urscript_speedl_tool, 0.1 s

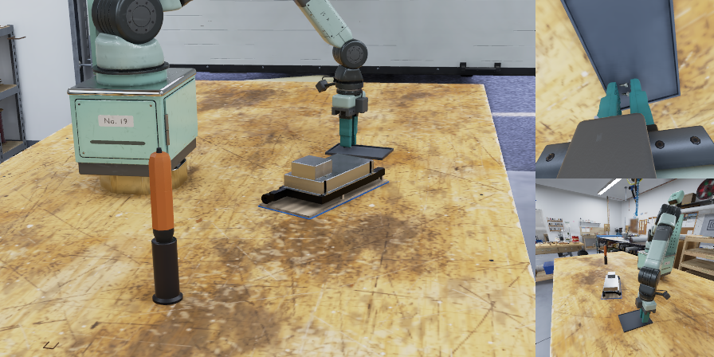R 192 548 2058, -1 100 -2, -53 -2 -85, 16. Camera 570, -1 30 95, 100 2 0

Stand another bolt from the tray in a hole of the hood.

speedl(in_tool([0.001, 0.000, 0.020, 0.00, 0.00, 0.00]), a=5)
rq_move(210)
